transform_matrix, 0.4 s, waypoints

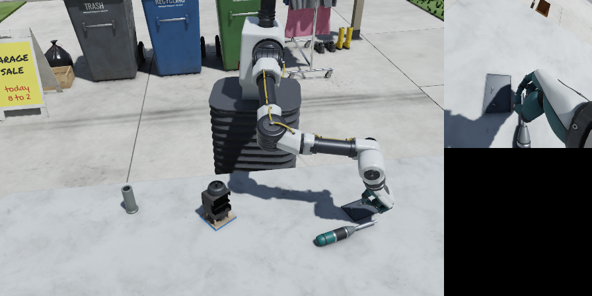R 391 -556 818, -32 15 -93, 95 8 -31, 0, tips 19 41 105, 20 54 107, 6 45 63, -10 43 56, -22 42 51. Base. Camera 81 -1537 1750, -14 80 -58, 99 14 -6
matrix: -0.024 0.946 -0.323 0.391 0.986 0.077 0.151 -0.556 0.168 -0.315 -0.934 0.818; gripper: 0.000; thumb: 0.019 0.041 0.105; index: 0.020 0.054 0.107; middle: 0.006 0.045 0.063; ring: -0.010 0.043 0.056; little: -0.022 0.042 0.051
base: 0.000 0.000 0.000

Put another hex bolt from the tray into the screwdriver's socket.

matrix: 0.291 0.893 -0.344 0.388 0.948 -0.221 0.230 -0.568 0.129 -0.392 -0.911 0.818; thumb: 0.021 0.052 0.098; index: 0.021 0.042 0.098; middle: 0.007 0.044 0.063; ring: -0.010 0.044 0.056; little: -0.021 0.041 0.051
